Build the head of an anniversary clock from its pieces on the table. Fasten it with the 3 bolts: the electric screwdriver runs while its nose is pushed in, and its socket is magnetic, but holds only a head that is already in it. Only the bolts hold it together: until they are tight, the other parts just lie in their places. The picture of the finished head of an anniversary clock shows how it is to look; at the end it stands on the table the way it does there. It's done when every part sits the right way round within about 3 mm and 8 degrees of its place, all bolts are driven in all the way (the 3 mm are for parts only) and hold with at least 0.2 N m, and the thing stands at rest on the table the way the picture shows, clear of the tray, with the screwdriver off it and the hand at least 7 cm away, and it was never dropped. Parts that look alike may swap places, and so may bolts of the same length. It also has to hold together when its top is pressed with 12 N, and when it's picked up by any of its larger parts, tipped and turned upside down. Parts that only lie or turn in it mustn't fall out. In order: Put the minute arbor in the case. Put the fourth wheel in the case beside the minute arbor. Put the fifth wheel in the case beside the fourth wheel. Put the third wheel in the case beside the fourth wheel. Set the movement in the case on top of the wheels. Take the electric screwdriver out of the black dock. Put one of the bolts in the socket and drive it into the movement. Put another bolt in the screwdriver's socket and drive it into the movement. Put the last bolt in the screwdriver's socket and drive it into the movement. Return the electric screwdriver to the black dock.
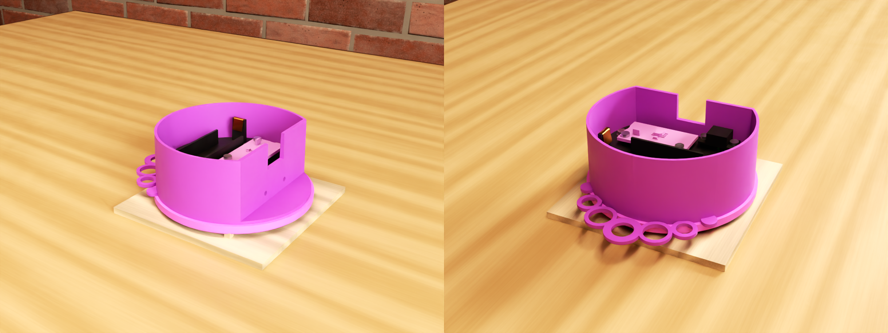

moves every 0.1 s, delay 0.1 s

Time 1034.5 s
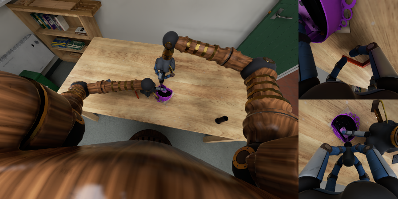C564 R525651370498600500411498546030t500476678i524500678m500526678r475500678e620584325 L497691365500591542499542409016t500518663i646500657m500482663r354500657e393630327

Rt502519489i470500482
R501504499t502519489r529502483
Rt502519489
R501504498t502519489
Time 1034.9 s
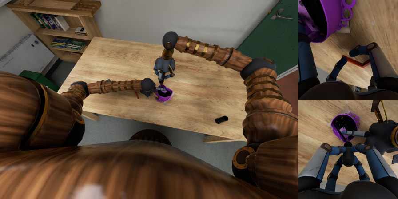C564 R525651371498600500411498546030t500476678i525497678m505526678r476503678e620584325 L497691365500591542499542409016t500518663i646500657m500482663r354500657e393630327

R500505498t502520489i469505482m493470482r528498484
Rt502519489i475516485m483472483r528485484
Rt502519489i483524490m476477486r526471485
Rt502517490i487523492m475488493r526461485
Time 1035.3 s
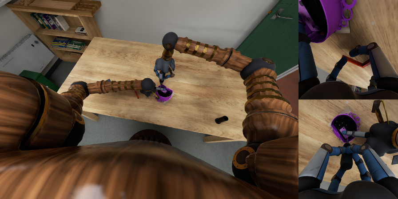C564 R525652370498600500411498545009t500479677i506494669m501507668r485518672e620584325 L497691365500591542499542409016t500518663i646500657m500482663r354500657e394630327

Rt502520488i490506493m499492496r514471493
Rt502522487r515473492
R502502499t500514492i490504493m502490495r521495487
Rt500513493m503487492
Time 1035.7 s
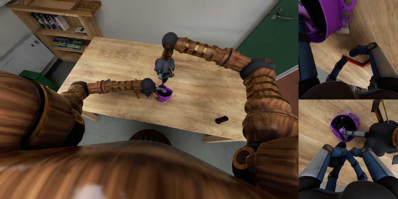C565 R525652370498600500411498546005t500486674i504499668m497510671r489497672e620585324 L497691365500591542499542409016t500518663i646500657m500482663r354500657e394630327

Re460618471
Ri489501494m503485491
Rt500513492r517502489
R507502497499502499500
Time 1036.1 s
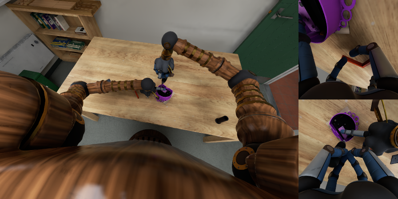C565 R524651371497600500411497545005t500486675i504499669m497511672r489498672e612609319 L497690365500591542499542409016t500518663i646500657m500482663r354500657e393630327

R504504498i488501493m503484490
R502503500t500513492m503483490
R501503500
R501503499i488500492m503483489r518502488
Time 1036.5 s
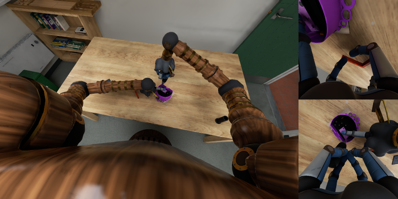C564 R525652371498600500411498546005t500487675i504500669m497511672r490498672e610614317 L497690365500591542499542409016t500518663i646500657m500482663r354500657e394630327

R500504498i487500492m503482489
Rt500514491
R501503498
R502503497
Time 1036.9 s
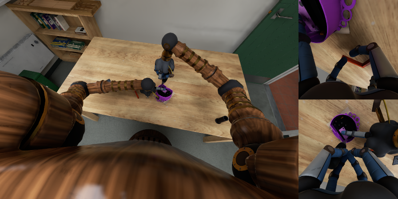C565 R525653370498600500411498546005t500487675i504500670m497511673r490499673e610614317 L497690365500591542499542409016t500518663i646500657m500482663r354500657e394630327

R502503497m503482488
hold
R502503498
R503503498
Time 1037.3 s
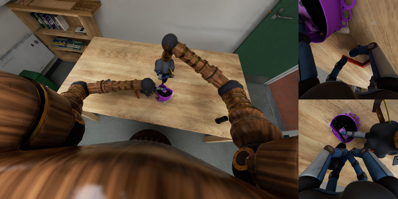C565 R525653370498600500411498545005t500487675i504500670m497511673r490499673e610615317 L497690365500591542499542409016t500518663i646500657m500482663r354500657e394630327

R503503499i487500491
R503503500
R503503500
R502504500r518501488
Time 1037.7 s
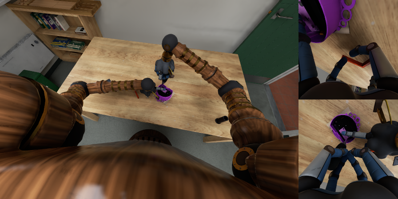C564 R525654370498600500411498545005t500487675i504500670m497511673r490499673e610615317 L497690365500591542499542409016t500518663i646500657m500482663r354500657e394630327

hold
R501503500
R501502499
R501503498
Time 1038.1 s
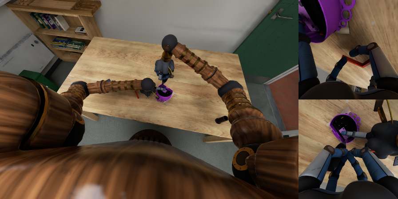C564 R525655371498600500411498546005t500487675i504500670m497511673r490499673e610615317 L497690365500591542499542409016t500518663i646500657m500482663r354500657e394630327

hold
hold
hold
hold
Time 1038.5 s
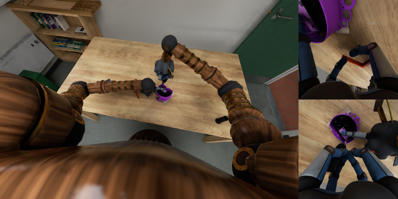C564 R525655370498600500411498546005t500487675i504500670m497511673r490499673e610615316 L497690365500591542499542409016t500518663i646500657m500482663r354500657e394630327

Re474539485
hold
hold
hold
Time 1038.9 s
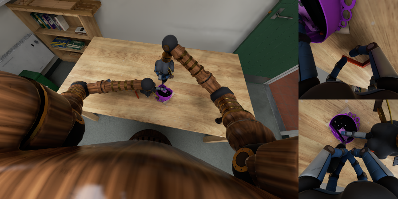C564 R525655370498600500411498545005t500487675i504500670m497511673r490499673e603625313 L497690365500591542499542409016t500518663i646500657m500482663r354500657e394630327

R503502499
R503503500
R502503500
R501503499
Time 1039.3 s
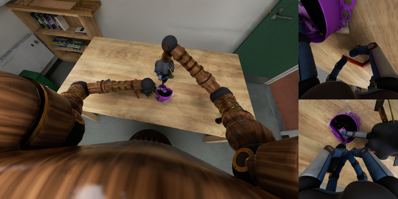C564 R525656371498600500411498545005t500487675i504500670m497511673r490499673e603625313 L497690365500591542499542409016t500518663i646500657m500482663r354500657e394630327

R501503498
R501503498
R501503498
R502503497
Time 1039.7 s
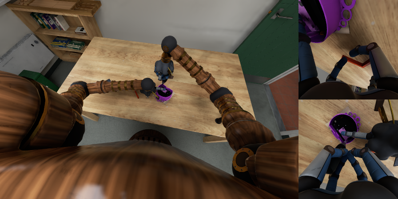C564 R525656370498600500411498545005t500487675i504500670m497511673r490499673e603625313 L497691365500591542499542409016t500518663i646500657m500482663r354500657e394630327

hold
R503503497
R503503498
hold
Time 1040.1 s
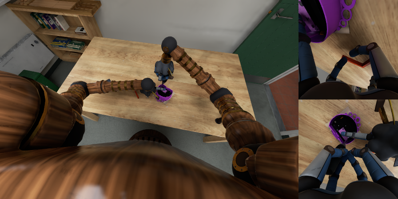C564 R525657370498600500411498545005t500487675i504500670m497511673r490499673e603626312 L497690365500591542499542409016t500518663i646500657m500482663r354500657e394630327

R503503499
hold
R503503500
R503503500
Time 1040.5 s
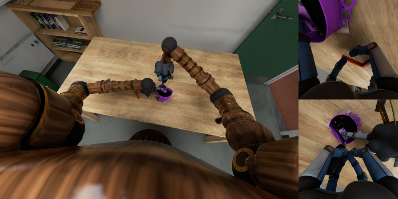C564 R525657370498600500411498545005t500487675i504500670m497511673r490499673e603626312 L497691365500591542499542409016t500518663i646500657m500482663r354500657e394630327

R503503500
R502503500
R502503499
R502503498
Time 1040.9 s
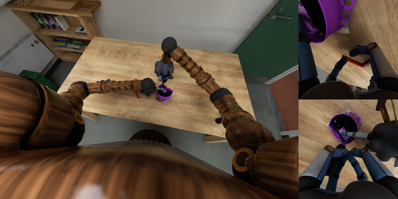C564 R525658371498600500411498545005t500487675i504500670m497511673r490499673e603626312 L497691365500591542499542409016t500518663i646500657m500482663r354500657e394630327

hold
R502502498
hold
hold
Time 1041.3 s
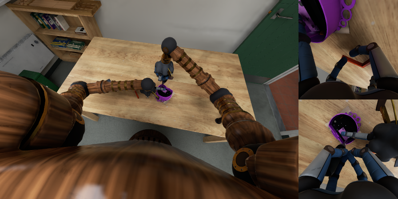C564 R525658370498600500411498545005t500487675i504500670m497511673r490499673e603626312 L497691365500591542499542409016t500518663i646500657m500482663r354500657e394630327

Re496507496
hold
hold
hold
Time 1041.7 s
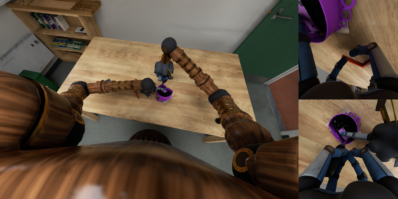C564 R525658370498600500411498545005t500487675i504500670m497511673r490499673e602628311 L497691365500591542499542409016t500518663i646500657m500482663r354500657e394630327

R503502499
R503503500
R502503500
hold
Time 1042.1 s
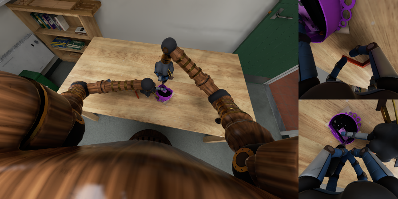C564 R525658371498600500411498545005t500487675i504500670m497511673r490499673e602628311 L497690365500591542499542409016t500518663i646500657m500482663r354500657e394630327

R501503499
R501503498
R502503498
R502502498
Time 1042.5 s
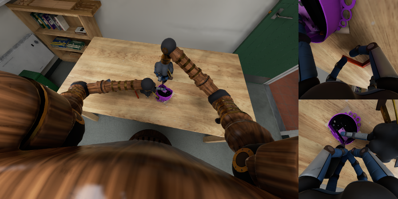C565 R524659370498600500411498545005t500487675i504500670m497511673r490499673e601628311 L497691365500591542499542409016t500518663i646500657m500482663r354500657e394630327

R502503497
R503503497
hold
R504502498
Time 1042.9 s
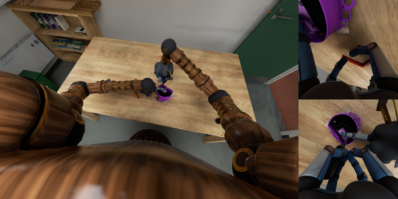C565 R525660370498600500411498545005t500487675i504500670m497512673r490499673e602629310 L497691365500591542499542409016t500518663i646500657m500482663r354500657e394630327

R504503499
R504504499
hold
R503503500
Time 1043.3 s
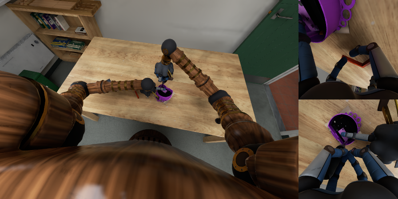C564 R525660370498600501411498545005t500487675i504500670m497512673r490499673e602629310 L497691365500591542499542409016t500518663i646500657m500482663r354500657e394630327

hold
R502503500
R502504499
hold
